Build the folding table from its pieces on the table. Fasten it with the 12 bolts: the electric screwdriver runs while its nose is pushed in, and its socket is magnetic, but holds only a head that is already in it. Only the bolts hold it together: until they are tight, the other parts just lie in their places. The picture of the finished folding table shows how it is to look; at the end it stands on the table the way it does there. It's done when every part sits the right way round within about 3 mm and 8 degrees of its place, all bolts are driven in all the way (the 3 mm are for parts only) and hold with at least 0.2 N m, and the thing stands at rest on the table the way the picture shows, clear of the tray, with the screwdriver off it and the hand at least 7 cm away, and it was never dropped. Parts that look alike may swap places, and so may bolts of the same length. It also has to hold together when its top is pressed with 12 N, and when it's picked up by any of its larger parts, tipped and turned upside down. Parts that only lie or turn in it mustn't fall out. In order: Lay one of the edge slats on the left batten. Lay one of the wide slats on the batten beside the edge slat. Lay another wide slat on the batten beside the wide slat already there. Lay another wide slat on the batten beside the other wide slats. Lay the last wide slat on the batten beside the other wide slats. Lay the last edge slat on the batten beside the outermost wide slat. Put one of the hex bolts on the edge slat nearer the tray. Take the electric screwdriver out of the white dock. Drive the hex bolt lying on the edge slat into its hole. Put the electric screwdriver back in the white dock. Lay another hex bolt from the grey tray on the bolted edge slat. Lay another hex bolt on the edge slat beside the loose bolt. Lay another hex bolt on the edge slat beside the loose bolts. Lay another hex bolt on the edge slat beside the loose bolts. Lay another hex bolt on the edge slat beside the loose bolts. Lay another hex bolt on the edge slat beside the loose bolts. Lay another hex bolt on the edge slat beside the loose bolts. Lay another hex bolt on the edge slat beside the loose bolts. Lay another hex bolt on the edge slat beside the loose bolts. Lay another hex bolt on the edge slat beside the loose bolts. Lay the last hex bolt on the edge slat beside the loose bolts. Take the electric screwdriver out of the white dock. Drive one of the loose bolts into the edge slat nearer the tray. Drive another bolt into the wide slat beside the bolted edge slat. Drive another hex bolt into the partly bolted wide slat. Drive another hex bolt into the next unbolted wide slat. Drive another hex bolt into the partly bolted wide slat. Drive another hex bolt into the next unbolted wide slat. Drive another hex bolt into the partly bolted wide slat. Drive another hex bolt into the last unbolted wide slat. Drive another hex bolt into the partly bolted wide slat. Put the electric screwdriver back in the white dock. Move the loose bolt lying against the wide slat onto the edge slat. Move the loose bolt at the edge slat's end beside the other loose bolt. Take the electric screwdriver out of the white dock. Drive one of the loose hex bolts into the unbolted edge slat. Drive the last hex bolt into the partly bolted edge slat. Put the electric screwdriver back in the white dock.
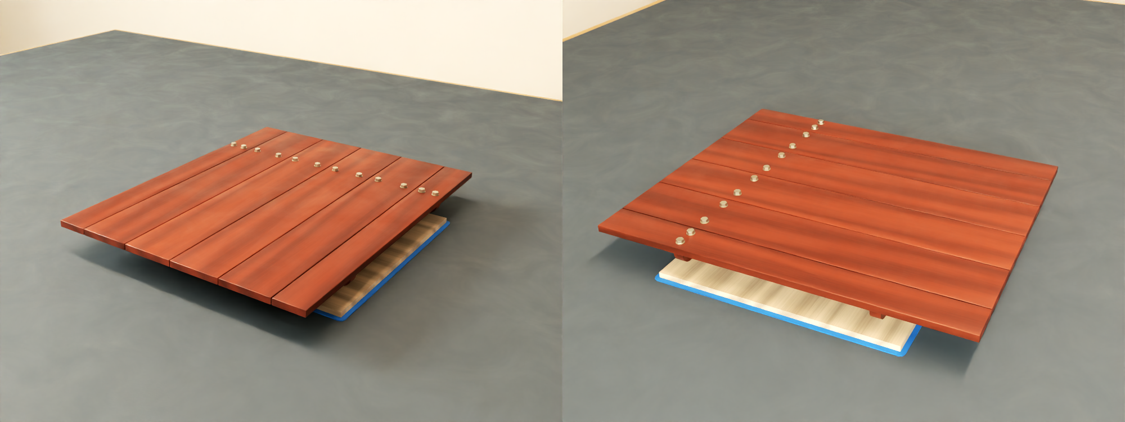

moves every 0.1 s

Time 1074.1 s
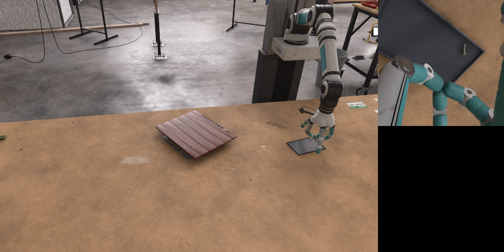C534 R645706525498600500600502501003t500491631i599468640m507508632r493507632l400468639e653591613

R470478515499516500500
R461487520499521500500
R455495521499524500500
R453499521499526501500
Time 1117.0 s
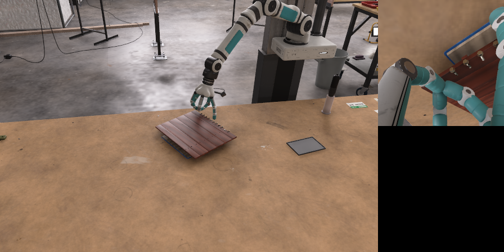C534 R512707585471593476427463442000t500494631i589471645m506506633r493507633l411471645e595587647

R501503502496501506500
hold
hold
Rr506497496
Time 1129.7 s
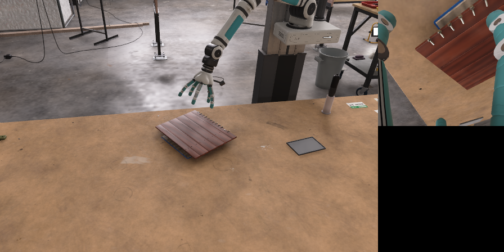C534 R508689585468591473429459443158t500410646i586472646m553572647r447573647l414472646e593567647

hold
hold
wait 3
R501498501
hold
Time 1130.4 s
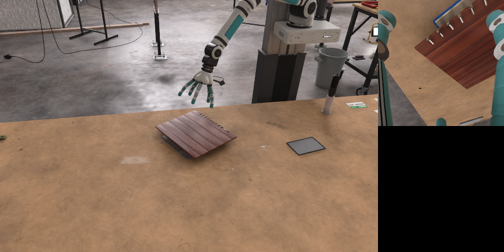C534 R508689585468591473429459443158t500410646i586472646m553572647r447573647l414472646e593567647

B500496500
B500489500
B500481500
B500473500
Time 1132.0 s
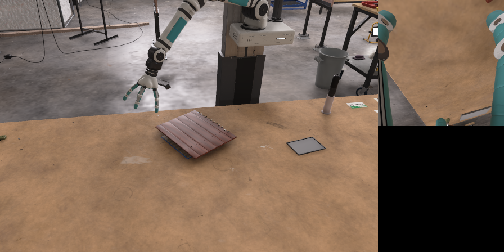C534 R437689574468591473429459443158t500410646i586472646m553572647r447573647l414472646e521567636

B501444501
B500449501
B500455501
B500462500
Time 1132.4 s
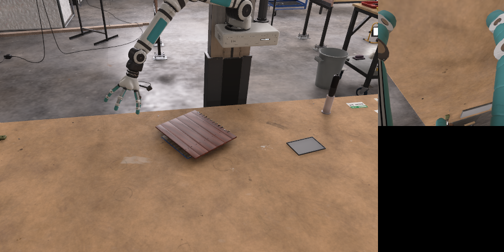C534 R415689570469591473429459443158t500410646i586472646m553572647r447573647l414472646e499567633

B500469500
B500476500
B500483500
B500491500
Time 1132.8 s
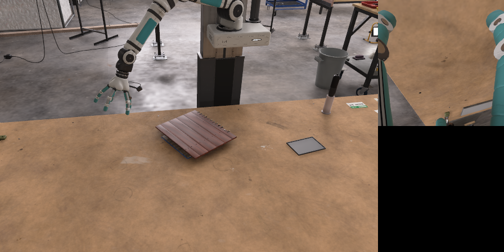C534 R404689568468591473429459443158t500410646i586472646m553572647r447573647l414472646e489566631

hold
hold
hold
hold
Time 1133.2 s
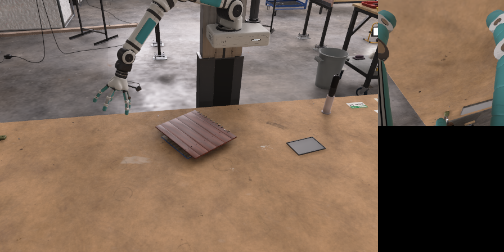C534 R404689568468591473429458443158t500410646i586472646m553572647r447573647l414472646e488567631

hold
hold
hold
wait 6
R501496501t500503500i497501500m499498500r501498500l503501500
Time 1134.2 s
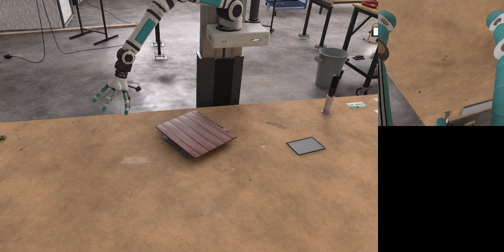C534 R404689568468591473429459443158t500410646i586472646m553572647r447573647l414472646e488567631

R501488500t500506500i494502500m497496500r503496500l506502500
R501476500t500507500i493502500m496495500r504495500l507502500
R500462500t500508500i495502500m495494500r505494500
R500452501t500509500i494502500r505493499l506502500
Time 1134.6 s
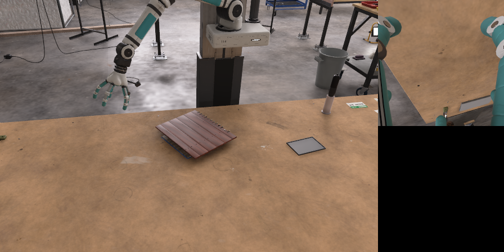C534 R404680568468591473429458443147t500419647i578475646m548566647r452567647l422474647e490561632

R500447502t500508500i493502500m496495499r506492499l507503500
R503446503t500506500i491503500m496494500r506491500l509503500
R513448503t500505500i490503500m495493500r506491500l510503500
R525456504501500499500t500505500i489504500m494492500r506491500l510503500
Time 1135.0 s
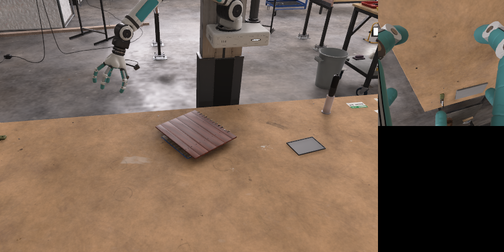C534 R406658568468591473429458443126t500428647i568478646m543559647r460556647l432478647e496548637

R540473505t500506500i489504500m494491500r506491500l511503500
R550488505502500498500t500507500i489503500m493491500r506491500l511504500
R554496505502500498500t500507500i489503500m493491500r506491500l511504500
R553498506502500498500t500507500i489503500m493491500r506491500l511504500
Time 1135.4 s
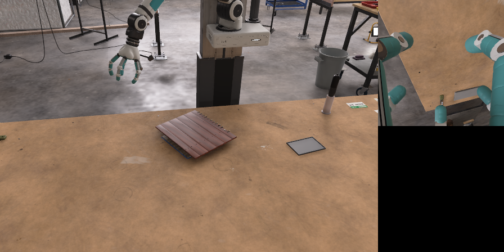C534 R425651570470592475429461442103t500436647i555482646m535548647r467545647l445482647e508535640

R553499506502500498500t500508500i489504500m493490500r507491500l511503500
R553499506502500498500t500508500i490504500m493490500r504496500l511503500
R553500507502500498500t500509500i495502500m497496500r503496500l505501500
R553501507502501498500t500510500i496501500m497496500r502497500l504502500
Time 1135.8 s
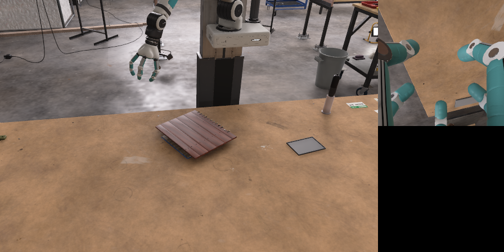C534 R447651573472593477428464441082t500447647i543486647m527538647r473538647l457486647e519526643

R553501507t500510500m498497500r502497500
R554500507501500498500t500505499i490503498m494491498r506492498l510503498
R554499506502500497500t500515496i476508492m485479492r515480492l524508492
R554500506t500501500i502500500m501501500r499501500l499499500
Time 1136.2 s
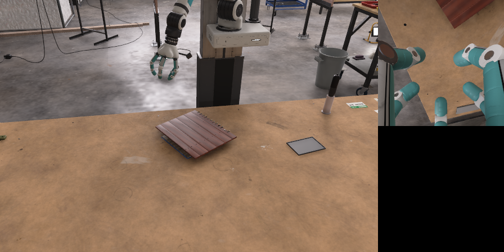C534 R470651576474594480426467441057t500459645i532490644m520528644r480528644l468490644e530521647

R553500506502500498500t500498501i509497502m505507502
R554500506502500498500t500495502i513496504
R554500506502500498500
R555500507502500498500
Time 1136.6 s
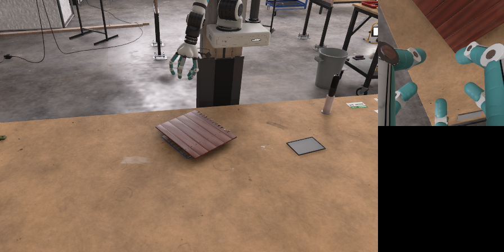C534 R493651578476595482426470440069t500457647i540487647m525534646r475534646l460487646e540517651

R555499507501500497500
R555499506501500497500
R553499505502500498500
R552499505502500498500
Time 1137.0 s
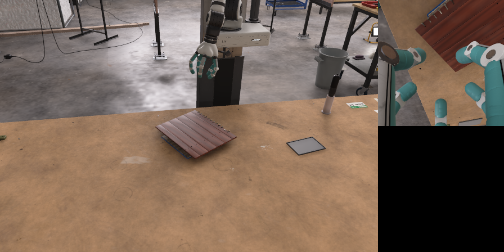C534 R517651581478596485425473440070t500457647i541487647m525535646r475535646l459486646e548514655

R553499505502500497500
R553499505
R553500505501500497500
R553501506502500497500
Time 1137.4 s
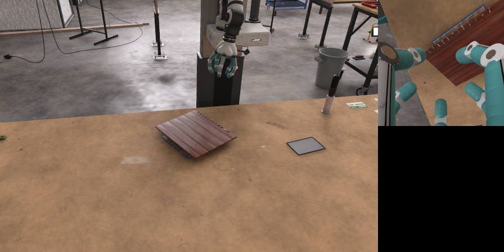C534 R540651583480597487424476439070t500457647i541487647m525535646r475535646l459486646e554513658

R553500506
R552498506502500498500
R552498506502500497500
R552499506502500497500
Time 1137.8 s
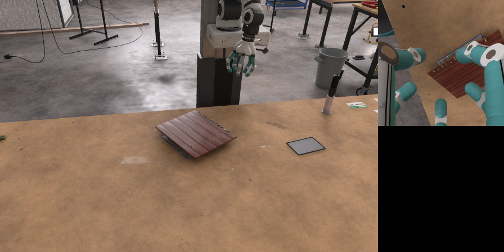C534 R562651586482598489424479439070t500457647i541487647m525535646r475535646l459486646e559513659

R553500507502500497500
R554500507502500497500
R554500506502500497500
R554500505502501497500
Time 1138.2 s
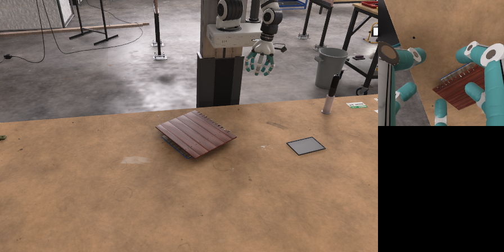C534 R585651589485598492423483439070t500457647i541487647m525535646r475535646l459486646e565514657

R553500506
R554499506502500497500
R554498506502500497500
R554499506502500497500
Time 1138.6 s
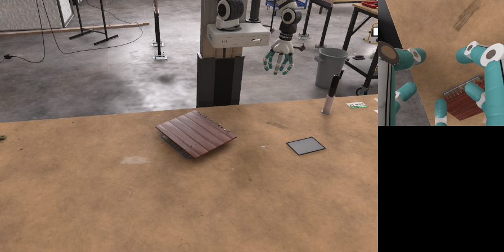C534 R608651592487599494422486439070t500457647i541487647m525535646r475535646l459486646e574517653

R554500505502500497500
R552500505502500498500
R552500505502500498500
R551500507502500497500
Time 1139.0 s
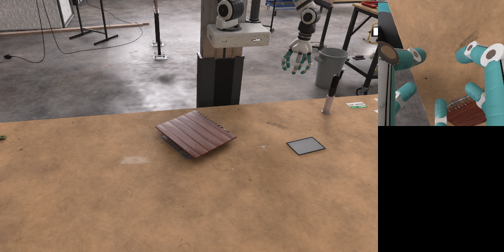C534 R631651595489599497422489439070t500457647i541487647m525535646r475535646l459486646e584521650

R551500506502500497500
R552499505502500497500
R553499504
R552500504501500498500
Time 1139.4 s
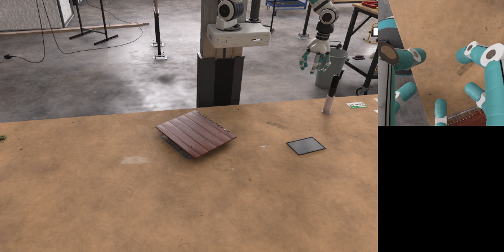C534 R654651597491600500422493438070t500457647i541487647m525535646r475535646l459486646e595527647

R551500505502500498500
R550499505502501497500
R549499505
R545499505501500498500
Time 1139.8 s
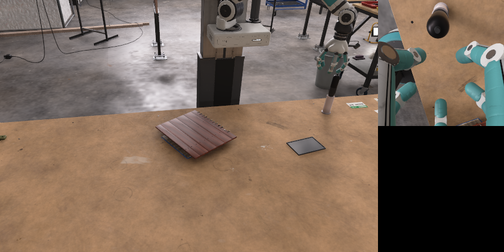C534 R676652599493600502421496439070t500457647i541487647m525535646r475535646l459486646e607536645

R535498504501500498500
R522497502501500498500
R510498501
hold
